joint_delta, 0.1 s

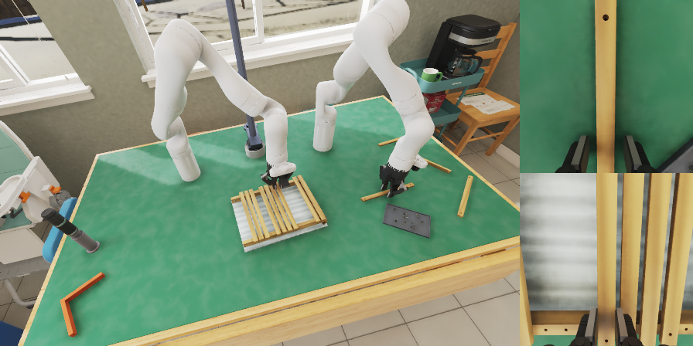R joints 37 40 -28 103 -157 -44 -72, 302 37 74, -4 -1 -100, 8 -100 1, 15. L joints 7 42 38 121 -48 34 -28, 413 455 25, 0 0 -100, 100 6 0, 32. Camera 908 -95 795, -69 8 -72, 21 97 -10

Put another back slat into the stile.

R499501499499499499501485 L500500500500500500500468
